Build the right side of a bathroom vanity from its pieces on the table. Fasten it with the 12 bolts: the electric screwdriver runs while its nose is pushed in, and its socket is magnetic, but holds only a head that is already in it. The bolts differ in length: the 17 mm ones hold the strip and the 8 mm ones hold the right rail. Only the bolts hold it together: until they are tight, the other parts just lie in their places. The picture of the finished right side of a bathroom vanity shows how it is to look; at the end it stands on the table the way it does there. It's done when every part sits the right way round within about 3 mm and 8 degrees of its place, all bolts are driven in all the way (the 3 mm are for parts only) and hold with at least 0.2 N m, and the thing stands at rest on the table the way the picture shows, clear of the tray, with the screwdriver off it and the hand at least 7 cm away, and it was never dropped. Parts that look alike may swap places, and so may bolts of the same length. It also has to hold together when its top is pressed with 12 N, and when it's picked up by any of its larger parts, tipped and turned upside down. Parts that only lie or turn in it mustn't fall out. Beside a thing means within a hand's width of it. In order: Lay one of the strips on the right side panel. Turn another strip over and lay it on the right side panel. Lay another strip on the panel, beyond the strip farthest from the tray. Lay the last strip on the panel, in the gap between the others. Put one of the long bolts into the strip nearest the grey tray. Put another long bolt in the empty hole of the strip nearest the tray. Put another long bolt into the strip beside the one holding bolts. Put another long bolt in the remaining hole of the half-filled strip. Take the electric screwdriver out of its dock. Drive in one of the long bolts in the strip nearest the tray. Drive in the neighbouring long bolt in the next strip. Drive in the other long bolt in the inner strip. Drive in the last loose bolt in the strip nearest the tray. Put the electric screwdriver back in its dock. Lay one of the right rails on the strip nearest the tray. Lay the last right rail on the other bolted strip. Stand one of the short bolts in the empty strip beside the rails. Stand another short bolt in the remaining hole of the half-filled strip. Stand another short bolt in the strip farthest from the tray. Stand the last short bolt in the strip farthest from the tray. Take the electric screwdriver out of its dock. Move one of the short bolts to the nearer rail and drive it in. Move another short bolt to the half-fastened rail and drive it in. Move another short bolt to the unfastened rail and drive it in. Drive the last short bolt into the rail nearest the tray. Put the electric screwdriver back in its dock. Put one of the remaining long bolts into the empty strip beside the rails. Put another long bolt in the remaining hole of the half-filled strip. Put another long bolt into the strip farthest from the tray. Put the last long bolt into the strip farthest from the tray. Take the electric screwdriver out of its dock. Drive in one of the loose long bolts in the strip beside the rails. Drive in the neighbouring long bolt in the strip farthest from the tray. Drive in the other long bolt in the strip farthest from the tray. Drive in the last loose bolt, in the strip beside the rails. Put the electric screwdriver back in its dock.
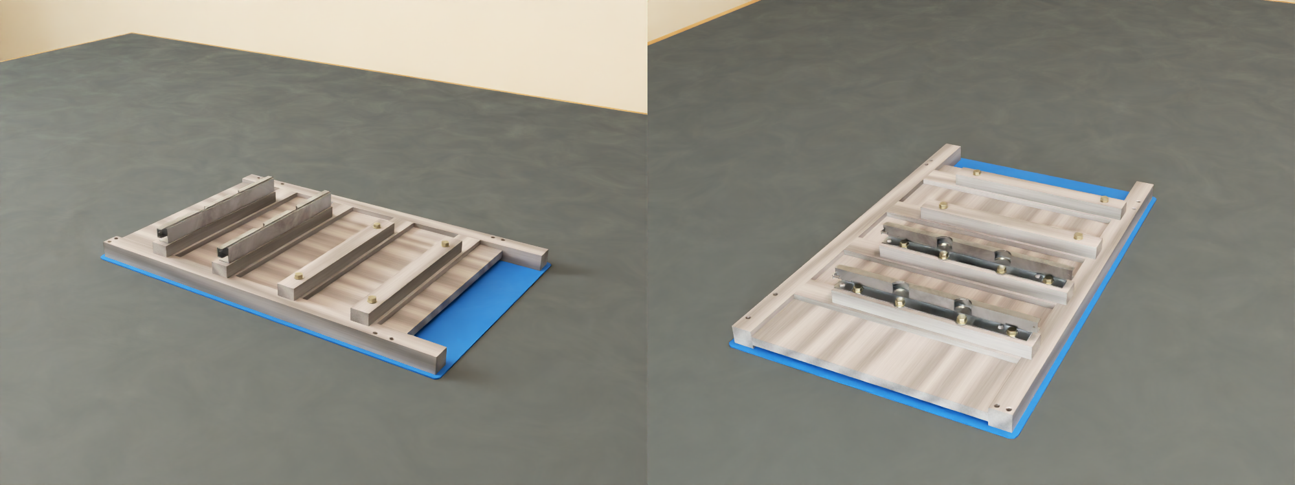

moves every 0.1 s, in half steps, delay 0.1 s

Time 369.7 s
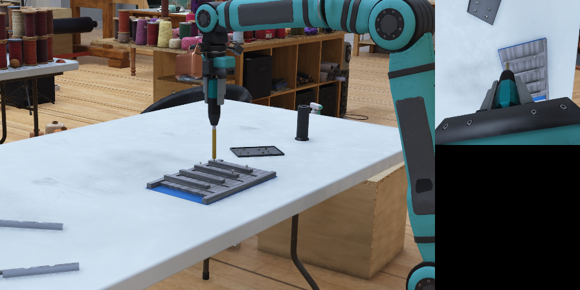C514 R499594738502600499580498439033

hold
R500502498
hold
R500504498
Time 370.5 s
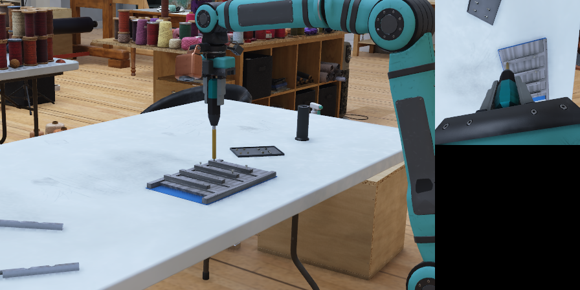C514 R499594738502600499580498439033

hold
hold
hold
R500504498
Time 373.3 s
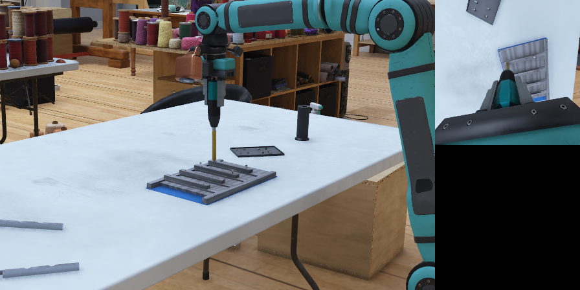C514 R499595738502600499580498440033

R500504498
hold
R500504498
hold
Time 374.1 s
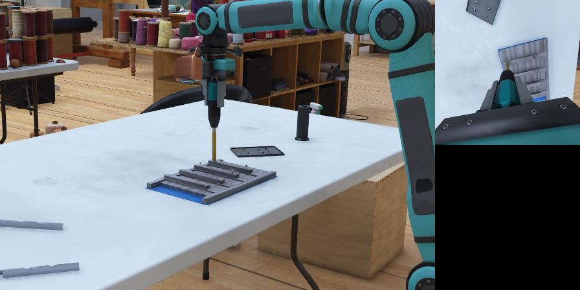C514 R499595738502600499580498440033

hold
hold
hold
hold
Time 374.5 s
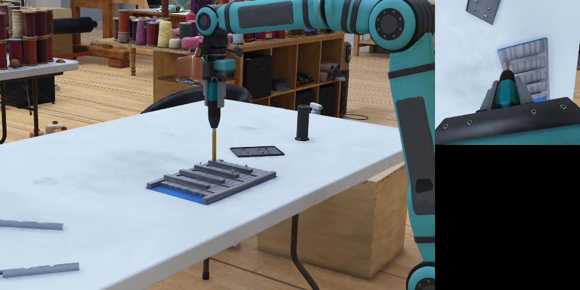C514 R499595738502600499580498440033

hold
hold
hold
hold
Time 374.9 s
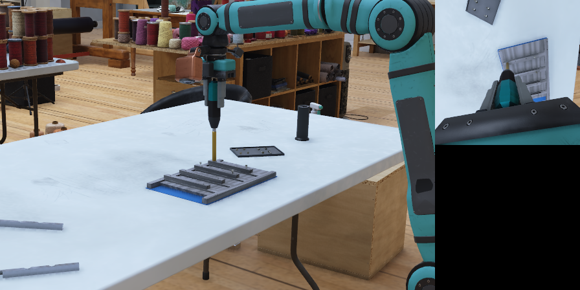C514 R499595738502600499580498440033

hold
hold
hold
hold
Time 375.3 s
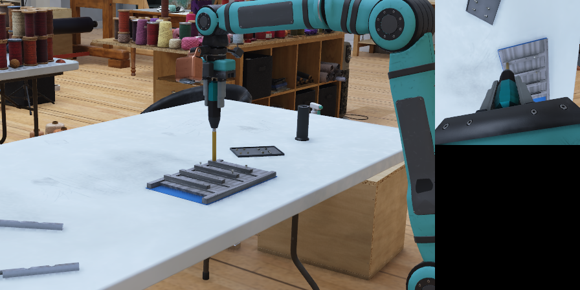C514 R499595738502600499580498440034

R502502498
R502498498
R502496498
R500494498
R500494498
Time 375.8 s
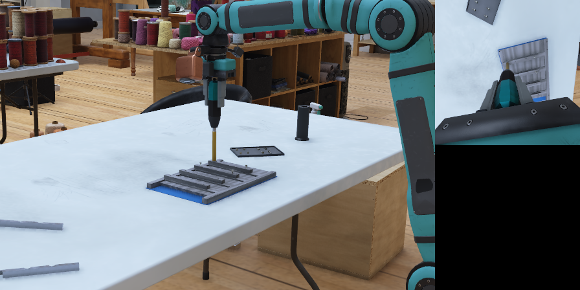C514 R499595738502600499580498440034

hold
hold
hold
hold
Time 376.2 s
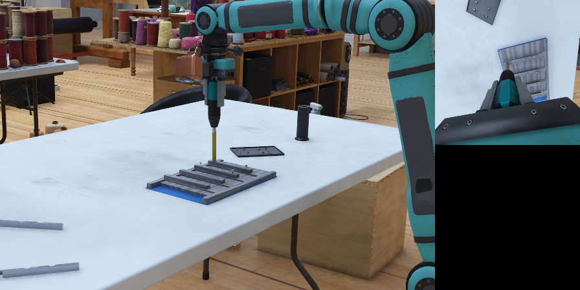C514 R499595738502600499580498440034

hold
hold
hold
hold
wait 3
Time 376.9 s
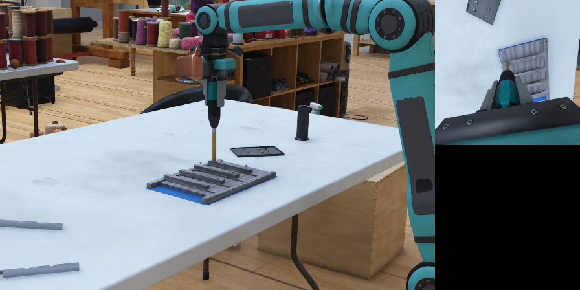C514 R499595738502600499580498440034

hold
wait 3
R502496498500498500500
R502496498500494500500
R502494498
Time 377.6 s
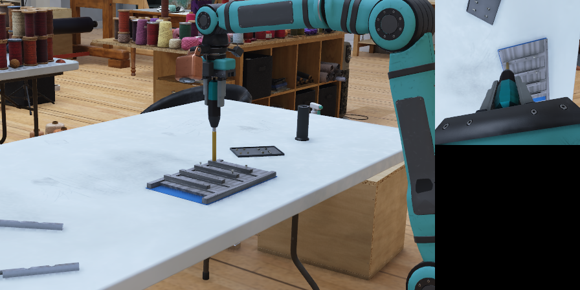C514 R499595738502600499580498440033

R500490498500494500500
R500486498
R500480498
R502480498
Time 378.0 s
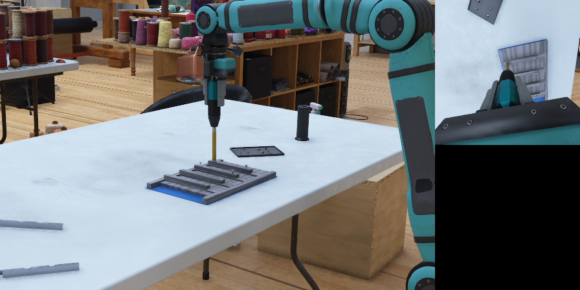C514 R499594738502600499582497442033

hold
hold
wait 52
R500490498
R499478496
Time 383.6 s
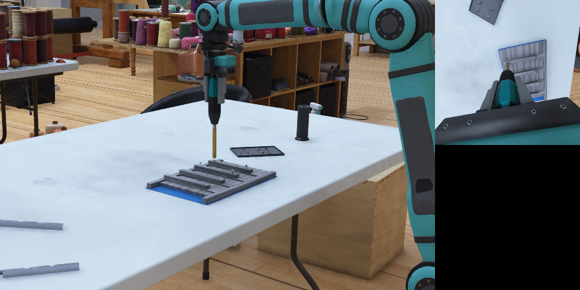C514 R499593738502600499582498442033

R492474487500502500500
R480474469
R469482453500504500500
R460488440500504500500
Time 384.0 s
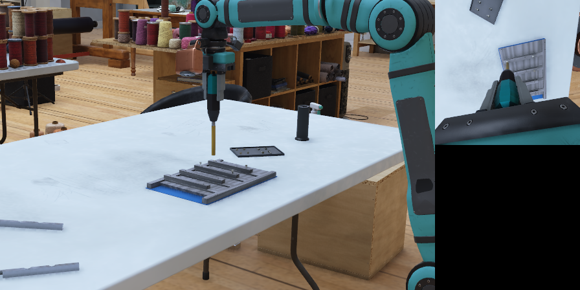C514 R498590737502600499581498442033

R459492437
R462494442500504500500
R470494453
R479496465
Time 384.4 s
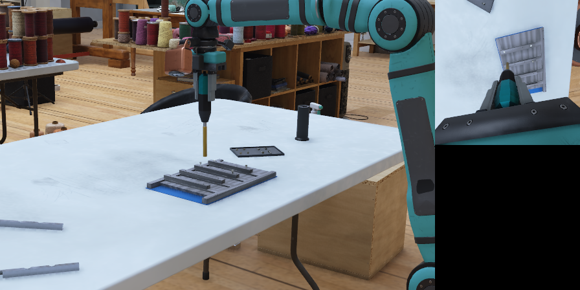C514 R491589728502600499580497440033

R487496478
hold
hold
hold
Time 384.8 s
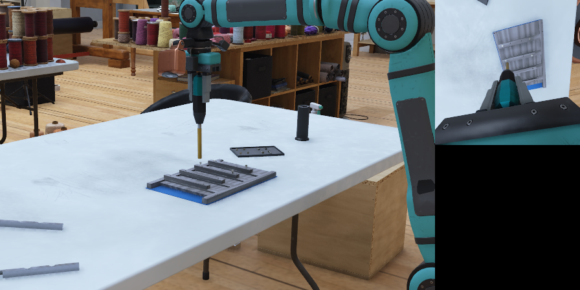C514 R489589723502600499580497440033

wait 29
R502496500
R503500507
R504504513
R504510513
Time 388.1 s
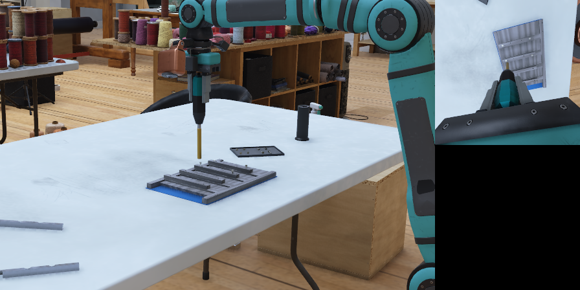C514 R488590724502600499580497440033

R504510511
hold
hold
hold
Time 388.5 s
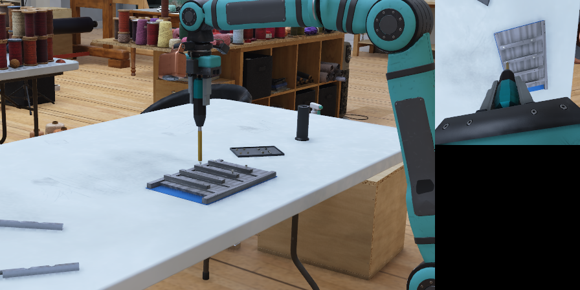C514 R489592726502600499580497440033

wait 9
R502498498
R502502498
R502504498
R502504498
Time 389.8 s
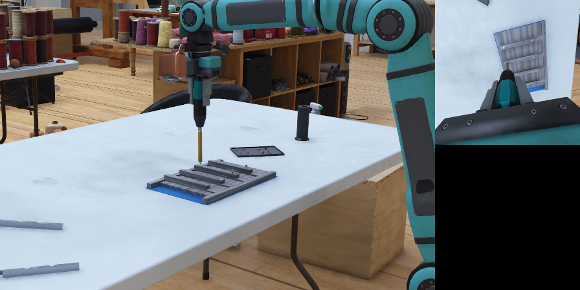C514 R489592726502600499580497440033

R502502500
R502502498
R500504498
R500504498
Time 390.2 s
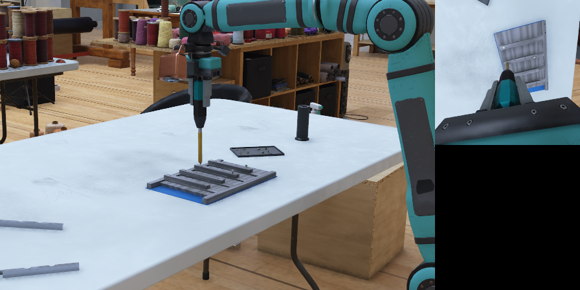C514 R489593726502600499580498440033

hold
hold
R502504498
hold
hold
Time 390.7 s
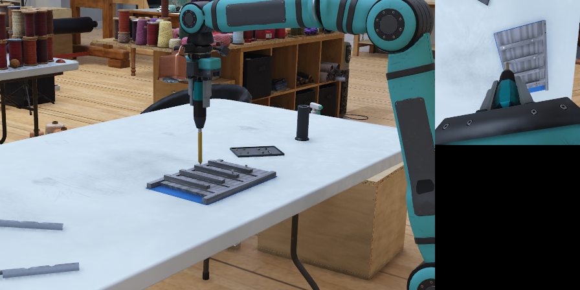C514 R489593726502600499580497440033

R500504498
hold
R502502498
hold
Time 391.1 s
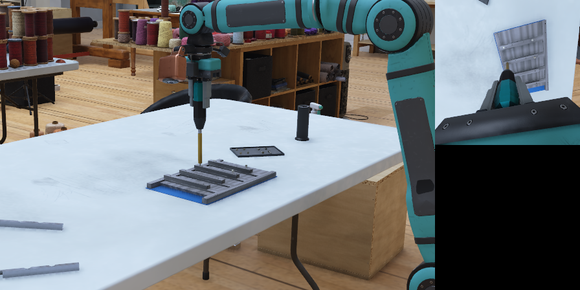C514 R489593726502600499580497440033

hold
hold
R502504498
hold
hold
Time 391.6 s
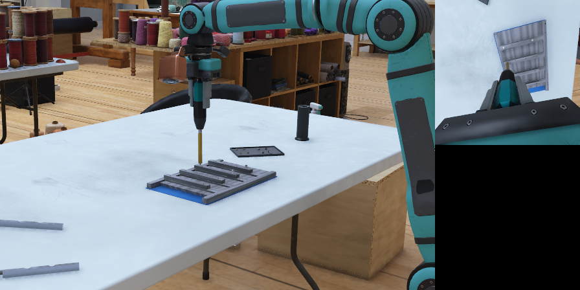C514 R489594726502600499580497440033

hold
hold
hold
hold
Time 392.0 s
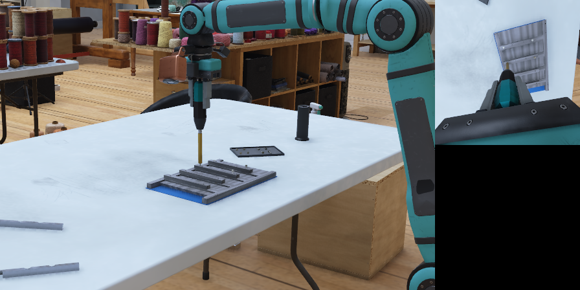C514 R489594726502600499580498440033

R500504498
hold
hold
R502504498
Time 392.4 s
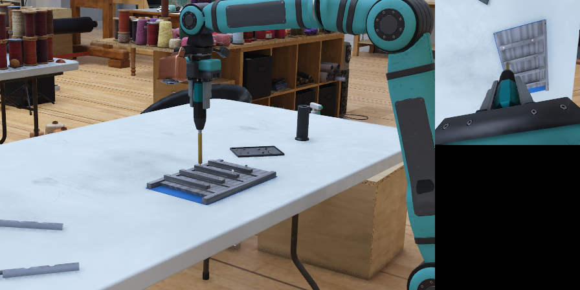C514 R489594726502600499580497440033

hold
hold
hold
R500504498
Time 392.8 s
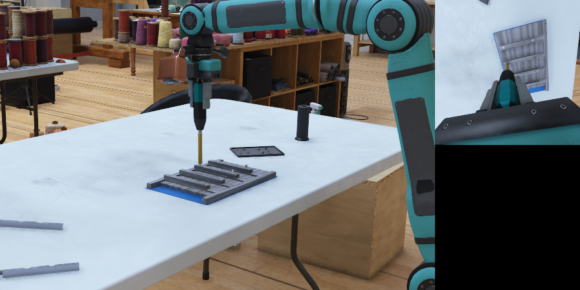C514 R489594726502600499580498440033

hold
hold
R502504500
hold
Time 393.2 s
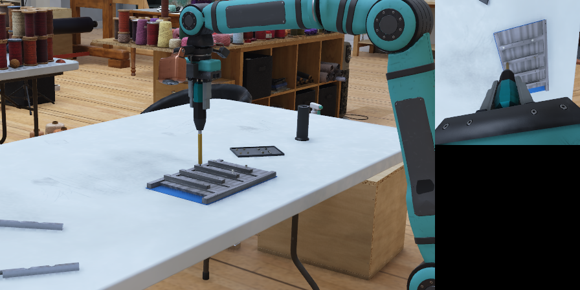C514 R489594725503600499580497440033

hold
hold
R500504498
hold
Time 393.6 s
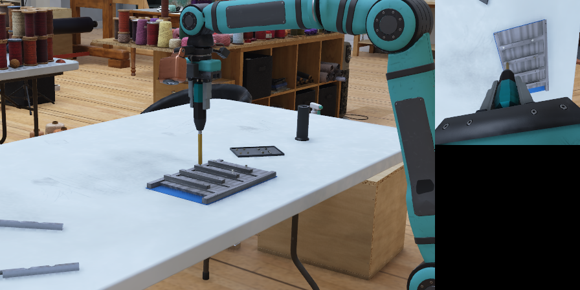C514 R489594726502600499580497440033

hold
R502504498
hold
R502504498
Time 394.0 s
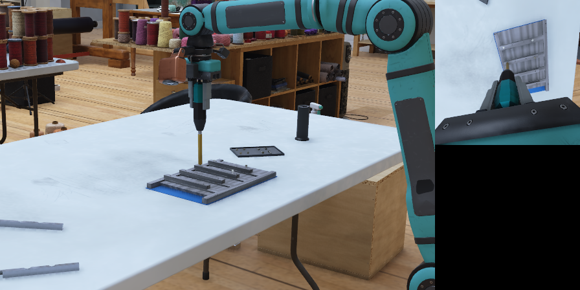C514 R489594726503600499580497440033

hold
R500504500
hold
hold
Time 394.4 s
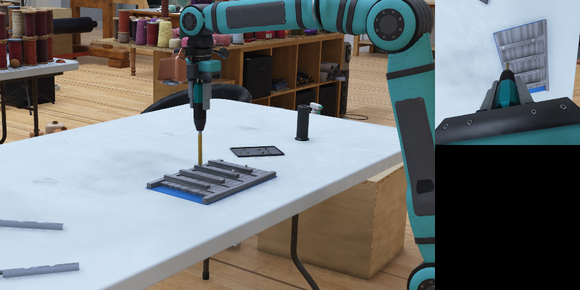C514 R489595726502600499580497440033

R502504498
R502504498
hold
hold
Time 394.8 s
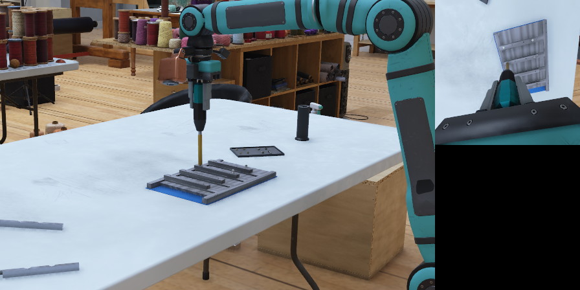C514 R489595726502600499580497440033

hold
R502504498
hold
hold
